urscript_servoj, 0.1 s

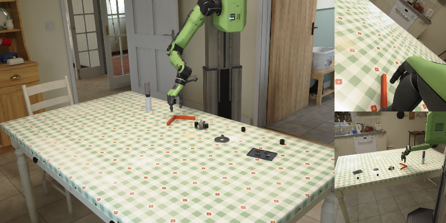R joints -16 36 96 -62 70, 368 -446 81, 0 0 -100, 58 -81 0, 40, tips 15 9 124, 15 84 126, 6 44 74, -10 40 66. Torso joints 844. Base. Camera 2203 -801 686, -94 15 -32, 18 98 -5
servoj([-0.2875, 0.6324, 1.6793, -1.0798, 1.2299])
rq_move(150)
set_thumb([0.015, 0.009, 0.124])
set_index([0.015, 0.084, 0.126])
set_middle([0.006, 0.044, 0.074])
set_ring([-0.010, 0.040, 0.066])
set_torso([0.844])
set_base([0.000, 0.000, 0.0000])

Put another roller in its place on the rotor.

servoj([-0.2480, 0.6029, 1.6657, -1.0864, 1.1729])
rq_move(149)
set_base([0.004, 0.000, 0.0336])
